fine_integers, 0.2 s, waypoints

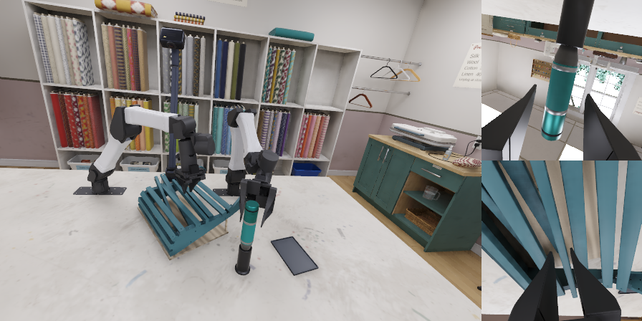R 256 89 126, 18 12 -98, -46 89 3, 22. L 468 294 146, 89 -39 -21, 40 92 0, 62. Camera 990 135 556, -91 18 -37, 15 98 11
25570,8927,12575,-6949,28511,1170,2200,46772,29388,14561,3668,17590,-3008,6218

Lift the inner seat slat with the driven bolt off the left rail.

25578,8945,12134,-6974,28581,1055,2199,46783,29382,14575,3668,17590,-3008,6218
